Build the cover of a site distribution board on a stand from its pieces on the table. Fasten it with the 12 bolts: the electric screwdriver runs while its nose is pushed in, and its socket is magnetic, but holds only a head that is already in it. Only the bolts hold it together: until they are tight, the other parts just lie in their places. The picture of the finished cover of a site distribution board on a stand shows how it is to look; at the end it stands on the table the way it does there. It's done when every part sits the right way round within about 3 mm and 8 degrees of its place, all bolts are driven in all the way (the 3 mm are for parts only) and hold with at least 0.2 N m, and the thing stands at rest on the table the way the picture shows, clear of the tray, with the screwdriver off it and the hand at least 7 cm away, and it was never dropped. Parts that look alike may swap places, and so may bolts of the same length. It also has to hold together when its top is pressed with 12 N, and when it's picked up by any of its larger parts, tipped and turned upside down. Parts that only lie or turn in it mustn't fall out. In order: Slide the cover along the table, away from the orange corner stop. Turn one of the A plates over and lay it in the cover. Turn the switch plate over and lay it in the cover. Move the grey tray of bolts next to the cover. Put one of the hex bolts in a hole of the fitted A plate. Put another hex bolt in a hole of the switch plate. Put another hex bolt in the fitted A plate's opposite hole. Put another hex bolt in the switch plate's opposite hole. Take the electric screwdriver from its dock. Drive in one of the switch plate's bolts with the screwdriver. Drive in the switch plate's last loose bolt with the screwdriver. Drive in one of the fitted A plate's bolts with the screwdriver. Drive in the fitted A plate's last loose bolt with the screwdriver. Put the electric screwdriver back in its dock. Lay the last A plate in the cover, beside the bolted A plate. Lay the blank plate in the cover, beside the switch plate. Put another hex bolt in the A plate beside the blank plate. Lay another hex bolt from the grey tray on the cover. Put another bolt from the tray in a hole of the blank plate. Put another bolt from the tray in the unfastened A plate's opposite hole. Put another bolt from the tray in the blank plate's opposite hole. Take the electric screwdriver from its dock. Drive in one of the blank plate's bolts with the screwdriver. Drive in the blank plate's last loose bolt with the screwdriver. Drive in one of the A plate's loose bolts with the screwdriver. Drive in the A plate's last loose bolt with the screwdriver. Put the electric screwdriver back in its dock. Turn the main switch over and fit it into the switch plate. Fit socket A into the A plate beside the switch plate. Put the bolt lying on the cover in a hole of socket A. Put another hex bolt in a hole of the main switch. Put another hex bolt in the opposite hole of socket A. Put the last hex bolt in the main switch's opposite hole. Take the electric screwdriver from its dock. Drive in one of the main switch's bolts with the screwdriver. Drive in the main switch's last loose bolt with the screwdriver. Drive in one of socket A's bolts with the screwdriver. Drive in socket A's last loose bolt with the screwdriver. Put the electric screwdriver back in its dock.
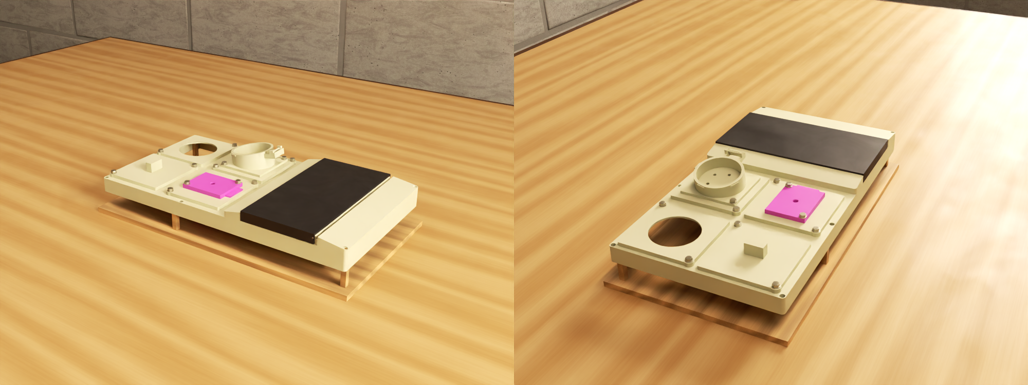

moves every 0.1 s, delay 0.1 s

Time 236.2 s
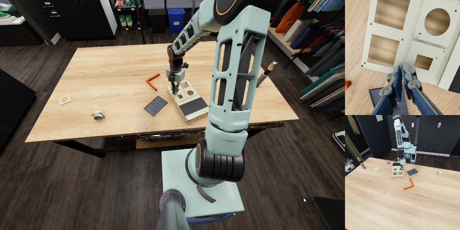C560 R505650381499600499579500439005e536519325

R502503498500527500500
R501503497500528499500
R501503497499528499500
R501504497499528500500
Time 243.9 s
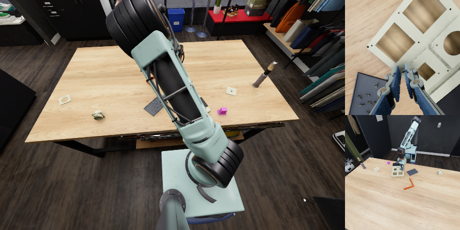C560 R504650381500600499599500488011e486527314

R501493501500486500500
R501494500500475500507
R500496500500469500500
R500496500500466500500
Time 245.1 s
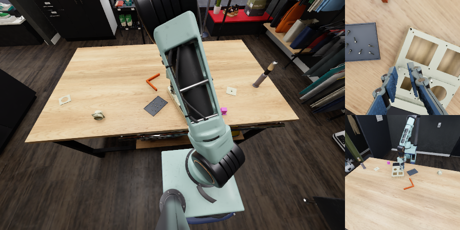C560 R504644382500600499548500588024e498519314

R500500500
R500500500500501500497
hold
R500500500
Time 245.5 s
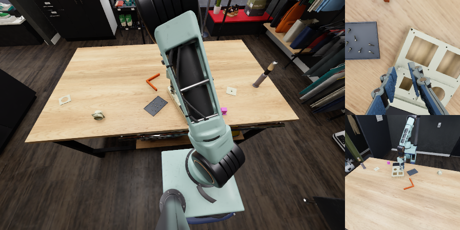C560 R505644382501600499545500589026e499519314

hold
hold
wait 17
R498498499
R495497498500500500504
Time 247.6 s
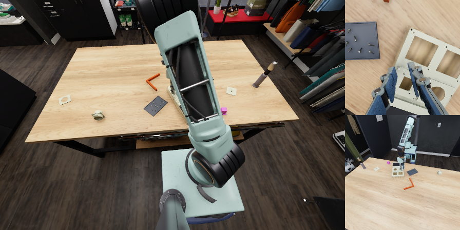C560 R505644382501600499546500589027e499519314

R488498495
R481502492500501500503
R473507489500502500500
R468512487499502500500
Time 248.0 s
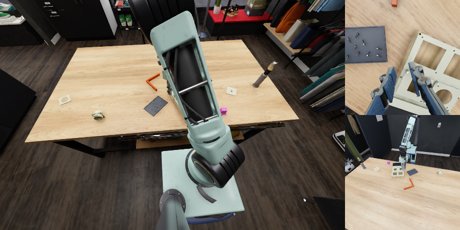C560 R498644379500600499547500589030e497518311

R465514487499502500500
R465514487500502500500
R466514486500502500503
R469514487500502500500
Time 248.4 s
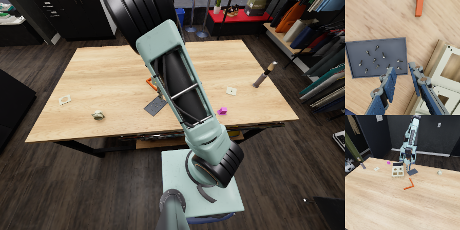C560 R483650373501600499549501587030e489521309

R476516491
R484517493
R493513497
R497508499
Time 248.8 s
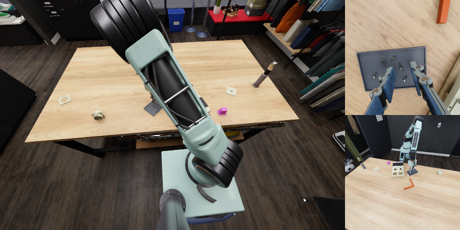C560 R474657370501600499551501586033e483524308

R500504500
hold
hold
hold
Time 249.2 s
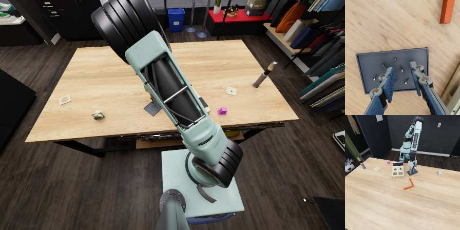C560 R474659370501600499551501586033e482526309

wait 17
R499500500500500500489
hold
R499501500500498500478
R499502500
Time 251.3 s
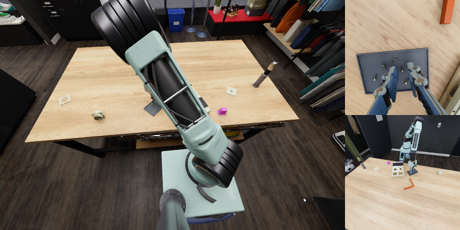C560 R474659370501600499550501586014e482526309

R499503500501498500500
R499503499
R499503499
R499503500
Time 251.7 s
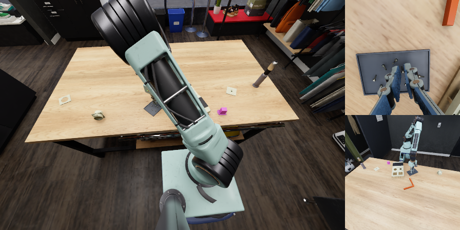C560 R473660369501600500548500588011e482526309

R499503500
R499503500
R500503500
R500503500
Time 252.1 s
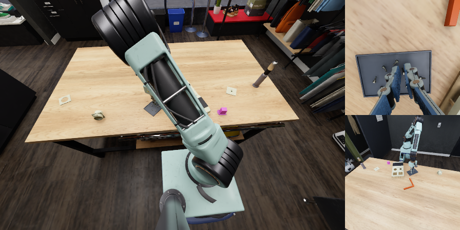C560 R473661370501600499548500588011e482527309

R500502500
R500500500
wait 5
R500500500500500500497
hold
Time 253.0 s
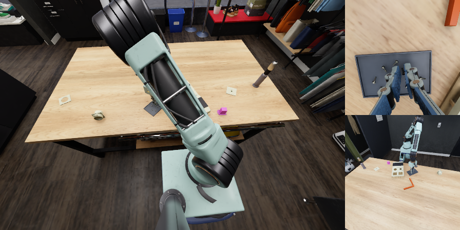C560 R473661369501600500548500588011e481527310

R500500500499500500500
hold
hold
hold
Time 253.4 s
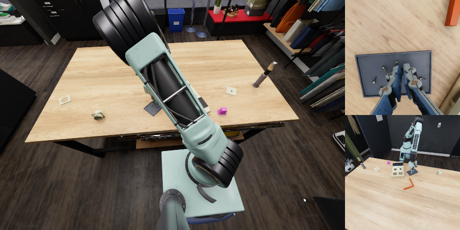C560 R473661369501600499548501588007e482527310

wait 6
R500498500
R501495500
R503488499
R506480497500499500500
R511472495
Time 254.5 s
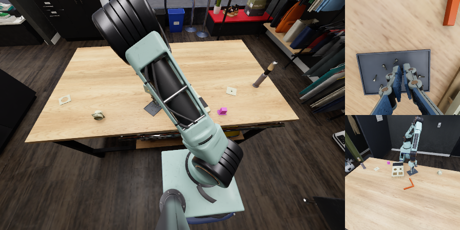C560 R474659369501600499548501588007e483525309

R516467493500498500500
R519467491500497500500
R521470490500497500500
R525477487499497500500
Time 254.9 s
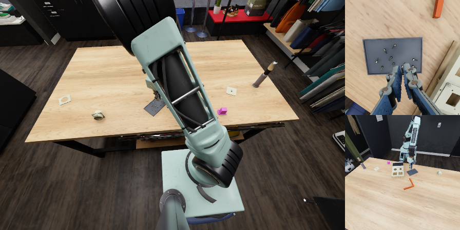C560 R479647367500600499546500589007e490516302

R530485485499496499500
R534493485499496499500
R537497484500496500500
R539500484500495500500
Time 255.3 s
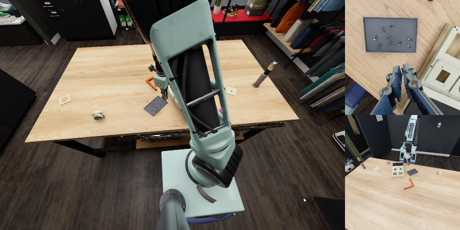C560 R493638360500600499540501592007e499508296

R538501484499495499500
R535506485499496499500
R534513485500496500500
R532516487500496500500
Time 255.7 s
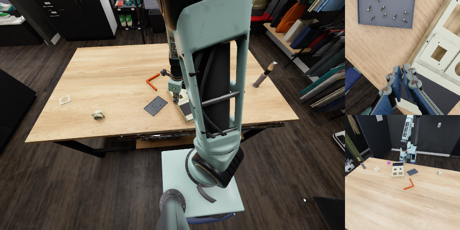C560 R507638354500600499534501594007e508504293

R529515488500496499500
R523513490
R517510493500499499500
R510507496499499500500
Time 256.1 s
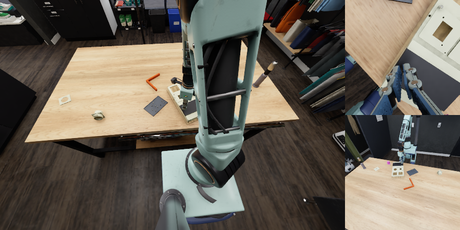C560 R521645348500600499529501596007e512504297

R504504498
hold
hold
hold
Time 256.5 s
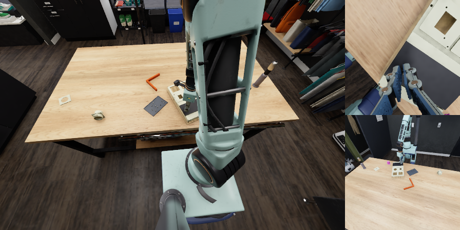C560 R524647347500600499528501596007e513505298

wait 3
R500501500
hold
R501502500
R501503500
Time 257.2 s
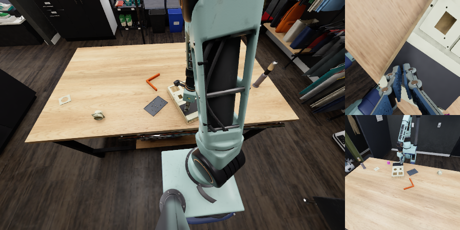C560 R524648347500600499528501596007e513505299

R500503500
R500503500
R500500500
R500500500500500500497
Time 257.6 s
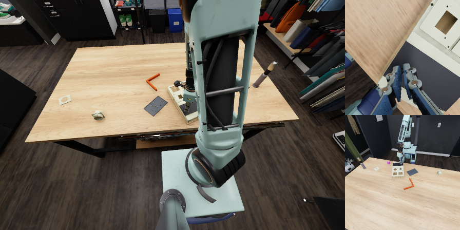C560 R524649347500600499528501596007e513505300

hold
hold
hold
hold
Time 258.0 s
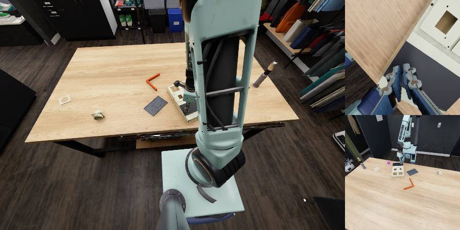C560 R524649347500600499528501596006e513505299

hold
hold
R500500500500500500505
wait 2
R500500501
hold
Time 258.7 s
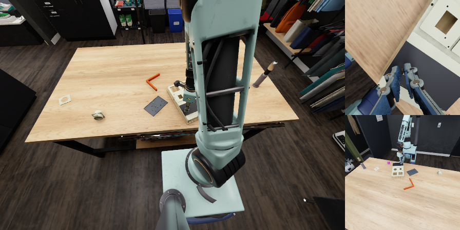C560 R524648347500600499528501596011e513505299

R500499501
R499496501501500501500
R497494504502500507500
R495495508503500513504
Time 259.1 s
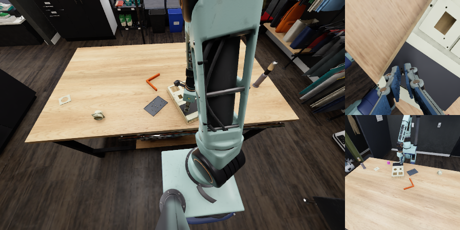C560 R524648347500600499528501596011e513505299

R492497513505500520500e528500509
R489498516507500526509
R491499515509500529500
R494500513510500532505e541517534
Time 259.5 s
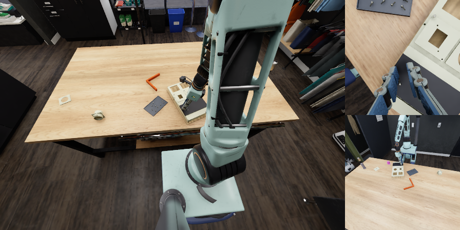C560 R521646351477597504527502596021e525504303

R498500507510500533500
R503499502510500534500
R509498494510500533504
R514498488510500532500
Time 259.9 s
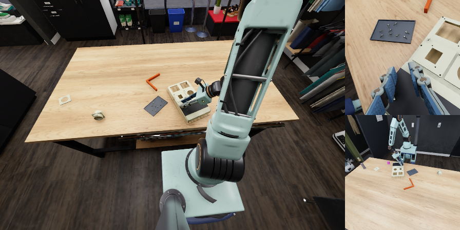C560 R519646356431571517526502596028e545515318

R517498483509500531500
R518498480507500528500
R514499482505500521500
R510500487503500513500
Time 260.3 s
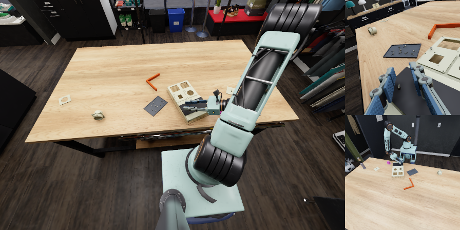C560 R525645350409532524526501597032e571537329

R505501494501500506500
hold
R500500499
R499500499500500500500
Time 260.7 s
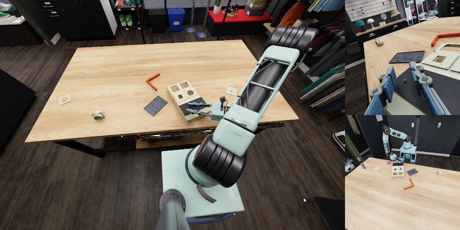C560 R528645346405520526526501596032e578545330

R500500500
hold
hold
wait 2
R500500500500500500490
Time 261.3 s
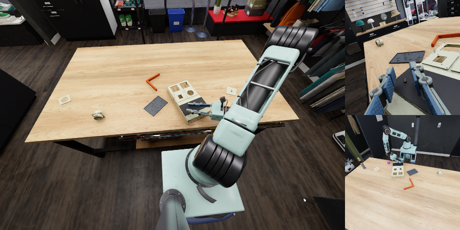C560 R528645346405520526526501596032e578545330

R500502499
R501503499500500500480
R502504499
R502504500
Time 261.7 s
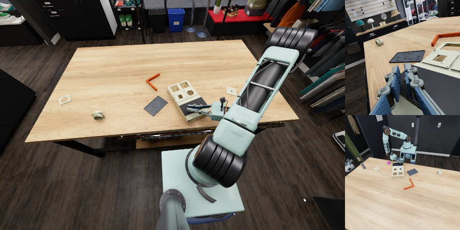C560 R529645346405520526526501596011e579546330

R501504500500501500500
R500504500
R500504500
R500503501
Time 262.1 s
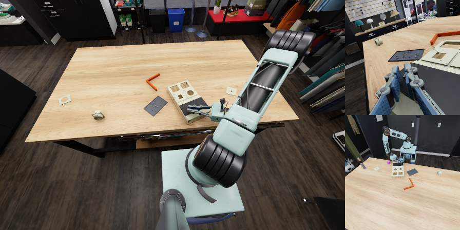C560 R529647346406519526527501596011e580547330

R500503500
R500504500
R500504500
R499503500
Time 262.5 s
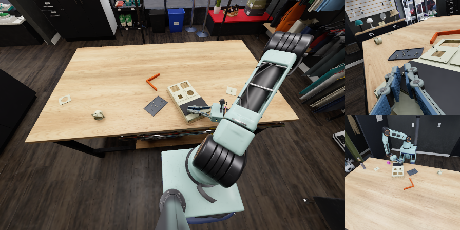C560 R529649346406519526527501596011e580549331

R500502499
R500500500
hold
hold
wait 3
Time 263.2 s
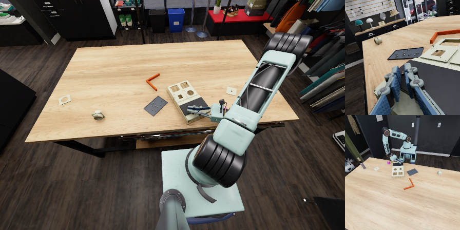C560 R529649346406520527527501596011e580549331

hold
R500500500500500500494
R500500500500500500494
R500500500500499500494
hold
R500500500500500500489
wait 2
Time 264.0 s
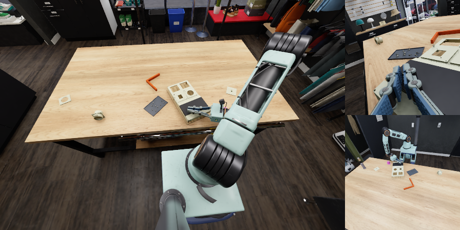C560 R529649346405520526526501596006e580549331

hold
hold
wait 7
R500497500
R500494500
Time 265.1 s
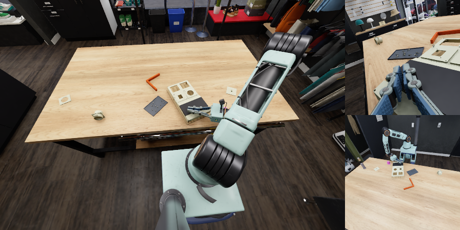C560 R529649346405520526527501596005e580549331

R501489503499500496500
R501485508498499492500
R504484516495497483500
R506486523493496475500
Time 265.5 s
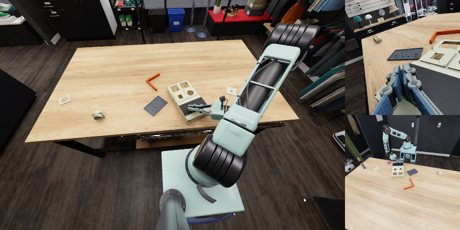C560 R529645348407526525526501596005e576541329

R508490528493495469500
R509495531493495467500
R511499532493496466500
R511501532494496465500
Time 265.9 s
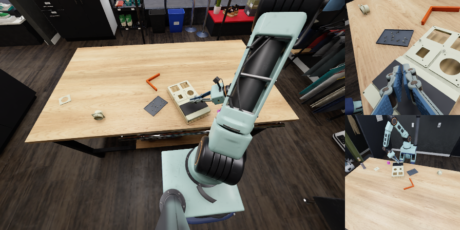C560 R533641359425565514519501598005e552519321

R511502530495495466500
R511501531495495465500
R510502530496496467500
R508503526497496470500
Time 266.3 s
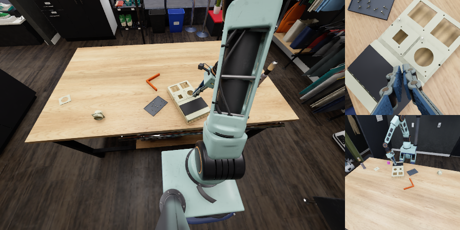C560 R538641372467594503513501599005e531512316

R506507518498497479500
R504511511499498487500
R503511504
R501508501500500498500
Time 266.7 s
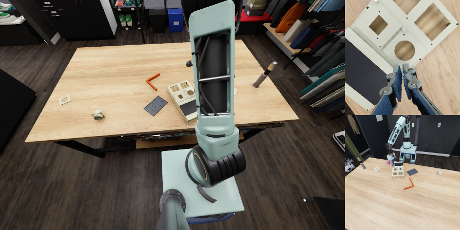C560 R541643381499600499509501600005e516516319

R500504499
hold
hold
hold
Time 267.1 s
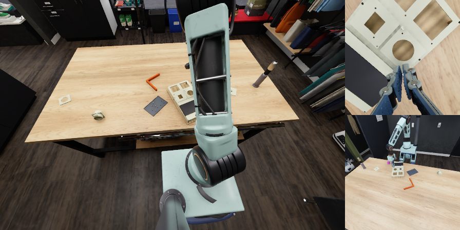C560 R541646382501600499509500600005e515517320

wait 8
R501502500
R501504501
R500504501
R500504500
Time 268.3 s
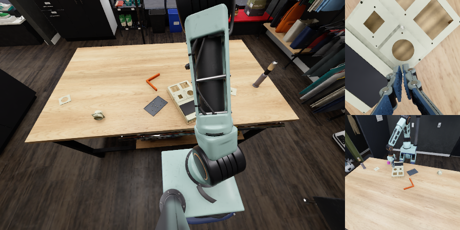C560 R542647382501600499509501600005e515518321

R500503499
R500503500
R500502500
R500502500
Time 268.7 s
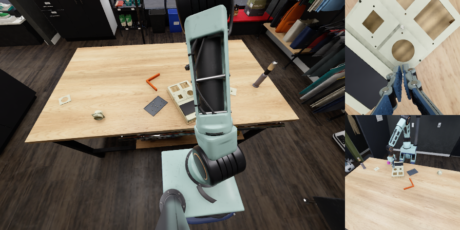C560 R542648382501600499509501600005e515519321

R500500500
hold
hold
hold
hold
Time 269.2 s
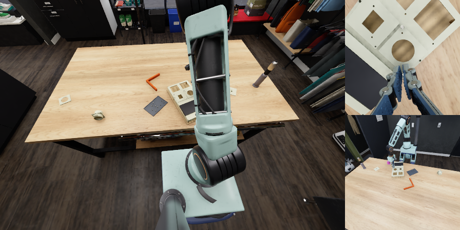C560 R542648382501600499509501600005e515519321

hold
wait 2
R500501500
R500502500
hold
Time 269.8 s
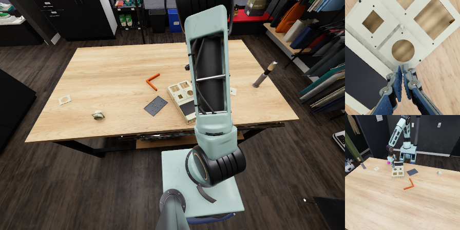C560 R542648382501600499509501600005e515519322

R499502500
R499502499
R500502499
hold
R501502499
hold
